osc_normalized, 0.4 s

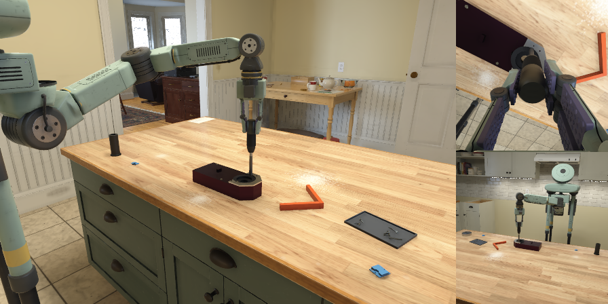R 757 -268 979, 1 -1 -100, 50 -87 1, 30. Base. Camera 3 -878 1222, 69 65 -32, 68 -73 -1

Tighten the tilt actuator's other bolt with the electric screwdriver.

[-0.003, 0.005, -0.034, 0.000, 0.000, 0.000, 0.99, 0.000, 0.000, 0.000]
